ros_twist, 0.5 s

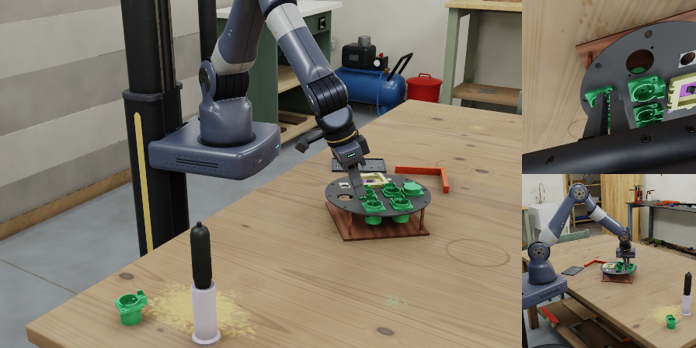R 502 -250 103, 30 15 -94, -50 87 -2, 6. Base. Camera 808 -1482 652, -37 85 -38, 92 39 -2

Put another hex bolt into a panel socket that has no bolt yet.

twist: {linear: {x: 0.001, y: 0.000, z: -0.014}, angular: {x: 0.00, y: 0.00, z: 0.04}}
gripper: {position: 0.004}
cmd_vel: {linear: {x: 0.000, y: 0.000}, angular: {z: 0.000}}
